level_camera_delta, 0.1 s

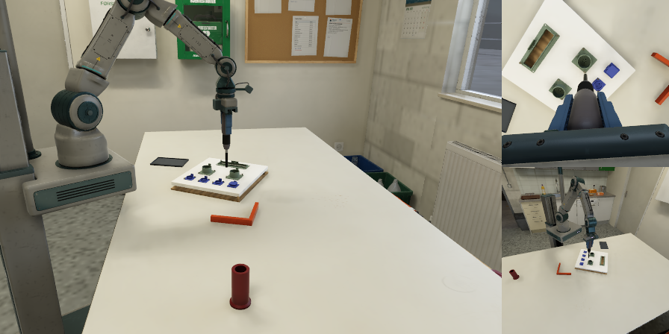R -84 345 1340, 1 100 0, 40 0 -91, 34. Base. Camera 569, 1 34 94, 100 -2 0

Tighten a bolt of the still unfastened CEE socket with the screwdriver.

R499501499500500500490
